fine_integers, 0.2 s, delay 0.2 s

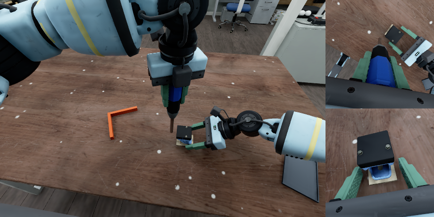R 506 -51 786, 0 82 -58, 100 1 1, 70. L 471 20 1013, 1 0 -100, 39 -92 1, 33. Base. Head 8 48. Camera 204 11 1275, 66 9 -74, 14 -99 0
50561,-5074,78603,-16357,-16547,-8562,6951,47062,2009,101337,30756,6208,143,3252,0,0,0,1379,8383

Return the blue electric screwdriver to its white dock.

50305,-10742,84221,-16713,-16858,-8232,6951,44397,11333,101539,30879,6020,36,0,-5,9,-2,1377,8391
